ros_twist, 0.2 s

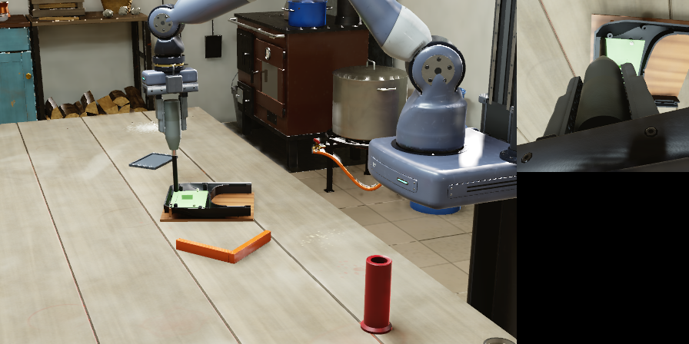R 563 -236 171, 0 5 -100, -100 1 0, 37. Base. Camera 999 1425 604, -34 -89 -30, -93 36 -1

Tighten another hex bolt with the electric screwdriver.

twist: {linear: {x: 0.012, y: -0.060, z: -0.003}, angular: {x: 0.39, y: 0.08, z: 0.01}}
gripper: {position: 0.027}
cmd_vel: {linear: {x: 0.000, y: 0.000}, angular: {z: 0.00}}
